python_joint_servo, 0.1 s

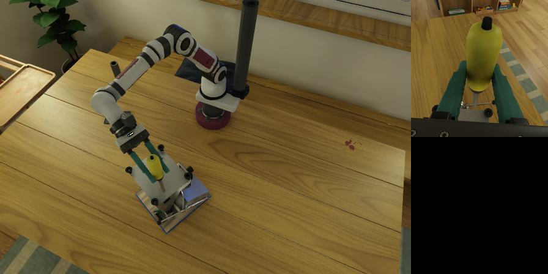R joints 17 30 74 34 93 54, 519 59 381, 35 80 -49, 91 -40 -1, 33. Camera 768 315 1054, -51 -23 -83, -41 91 -1
arm.servo_j([0.302, 0.520, 1.289, 0.601, 1.622, 0.937])
arm.gripper.move(0.033)

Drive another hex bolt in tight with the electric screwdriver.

arm.servo_j([0.312, 0.555, 1.264, 0.667, 1.527, 0.988])
arm.gripper.move(0.000)
